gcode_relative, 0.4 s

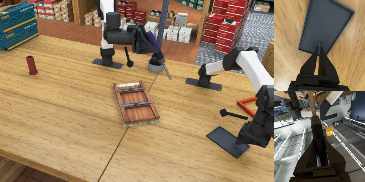R 382 85 317, -16 98 6, -99 -17 1, 27. L 471 481 27, 0 -1 -100, -94 35 0, 8. Camera 1211 289 725, -77 -26 -59, -34 94 3

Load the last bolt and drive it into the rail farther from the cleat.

T1 G91 G1 X0.0 Y0.0 Z0.0 A0.0 B0.0 C0.0 S16.8
T2 G91 G1 X-2.5 Y-1.7 Z-12.3 A-0.4 B0.7 C0.0 S8.3
